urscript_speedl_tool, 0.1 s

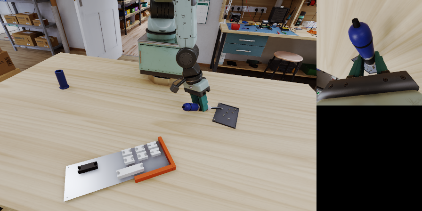R 191 420 545, 36 93 -10, -51 29 81, 32. Camera 1247, 2 61 79, 100 -3 0

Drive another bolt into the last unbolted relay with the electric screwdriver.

speedl(in_tool([0.006, -0.002, 0.028, 0.02, -0.08, -0.12]), a=5)
rq_move(254)
